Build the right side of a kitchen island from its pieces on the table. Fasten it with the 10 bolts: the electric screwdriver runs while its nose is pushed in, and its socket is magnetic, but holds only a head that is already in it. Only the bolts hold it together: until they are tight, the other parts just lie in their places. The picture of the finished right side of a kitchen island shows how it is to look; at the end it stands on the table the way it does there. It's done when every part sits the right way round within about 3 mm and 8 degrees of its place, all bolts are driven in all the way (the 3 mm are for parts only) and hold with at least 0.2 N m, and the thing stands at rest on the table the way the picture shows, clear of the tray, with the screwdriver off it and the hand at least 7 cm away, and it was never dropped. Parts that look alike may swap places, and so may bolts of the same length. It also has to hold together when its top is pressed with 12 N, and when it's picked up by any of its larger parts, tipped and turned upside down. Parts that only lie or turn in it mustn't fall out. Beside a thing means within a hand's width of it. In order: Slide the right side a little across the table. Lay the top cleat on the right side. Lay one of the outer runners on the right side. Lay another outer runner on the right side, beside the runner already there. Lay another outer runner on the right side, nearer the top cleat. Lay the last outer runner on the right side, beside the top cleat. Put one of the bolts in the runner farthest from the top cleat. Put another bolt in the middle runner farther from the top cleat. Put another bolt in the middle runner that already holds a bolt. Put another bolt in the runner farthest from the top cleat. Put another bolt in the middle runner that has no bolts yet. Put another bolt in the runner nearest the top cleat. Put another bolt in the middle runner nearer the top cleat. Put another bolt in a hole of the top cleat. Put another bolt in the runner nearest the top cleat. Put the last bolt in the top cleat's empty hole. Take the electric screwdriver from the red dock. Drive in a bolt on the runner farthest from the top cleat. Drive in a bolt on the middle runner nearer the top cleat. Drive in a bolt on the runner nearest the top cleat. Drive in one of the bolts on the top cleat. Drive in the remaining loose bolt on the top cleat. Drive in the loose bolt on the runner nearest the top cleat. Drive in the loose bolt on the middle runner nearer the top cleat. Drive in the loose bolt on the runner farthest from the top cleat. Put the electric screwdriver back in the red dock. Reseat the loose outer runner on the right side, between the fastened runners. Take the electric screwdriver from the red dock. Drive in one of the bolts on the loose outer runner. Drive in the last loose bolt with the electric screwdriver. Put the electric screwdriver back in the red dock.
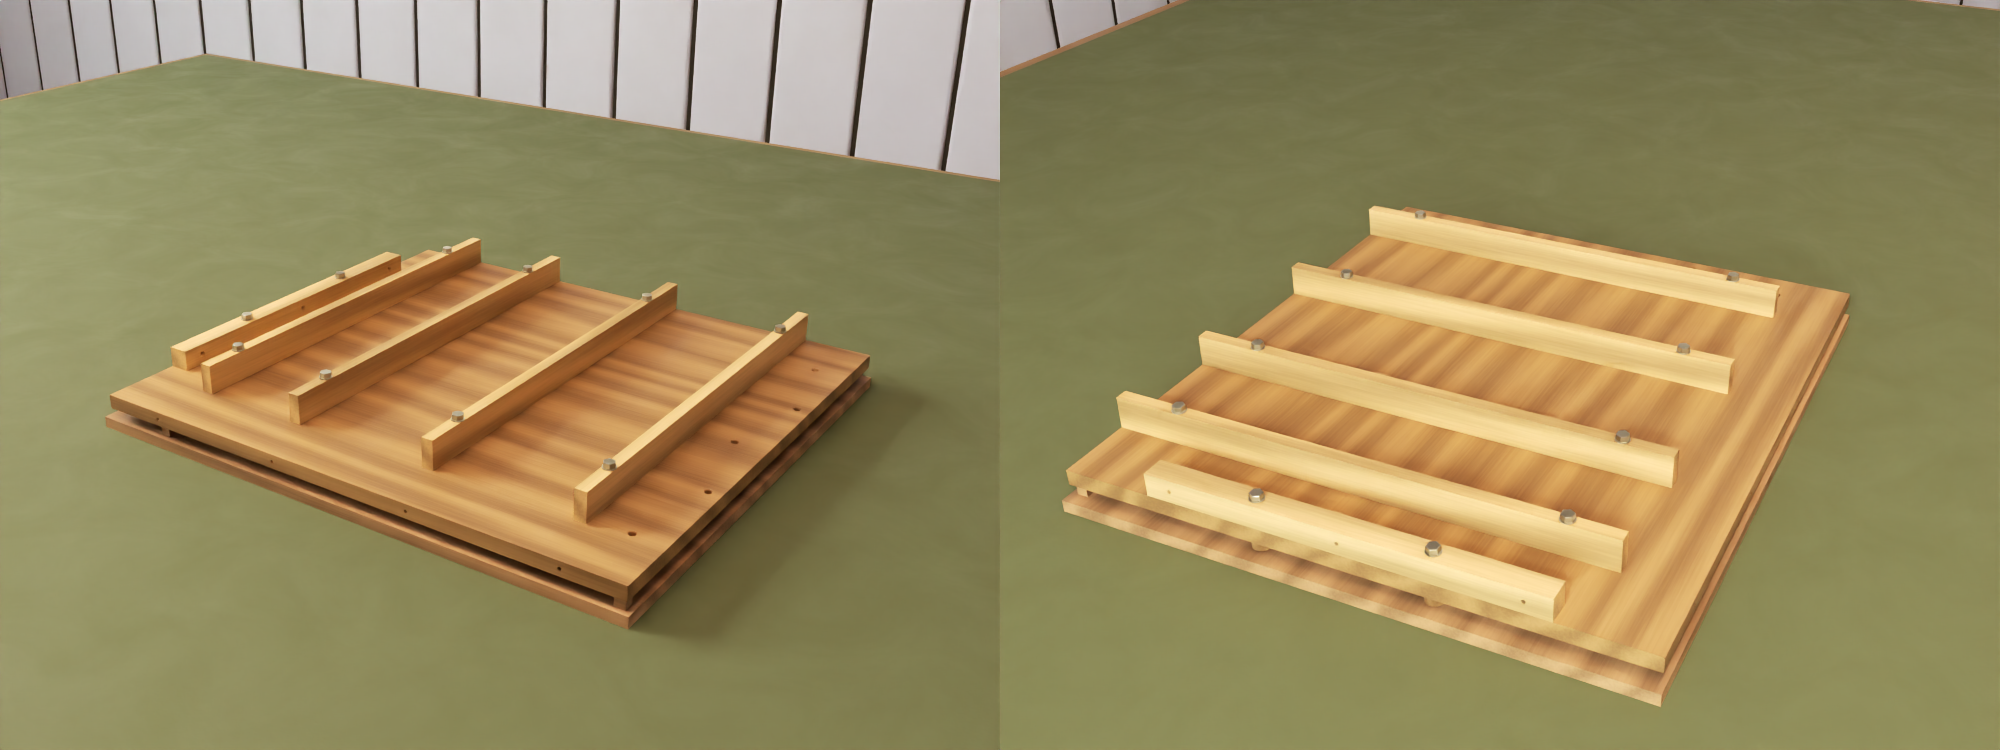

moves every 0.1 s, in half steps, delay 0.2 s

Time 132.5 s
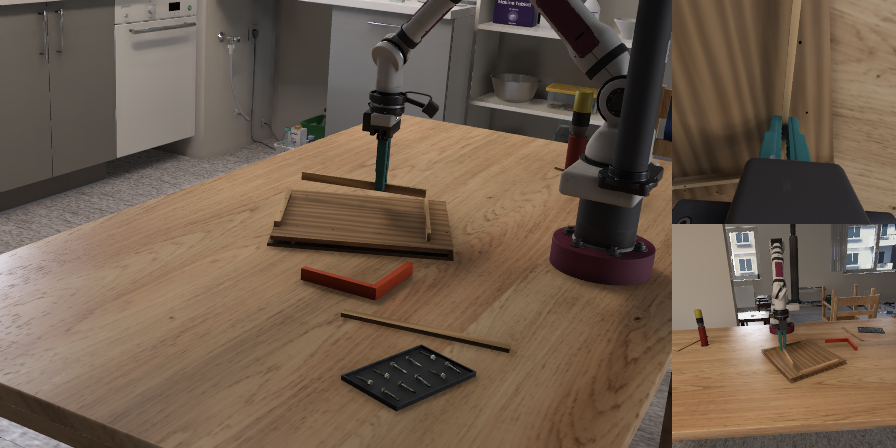C519 R524631677498600496516504599005

R500498493500438500500
R500500493500440500500
R500502493500440500500
R500502493500440500500
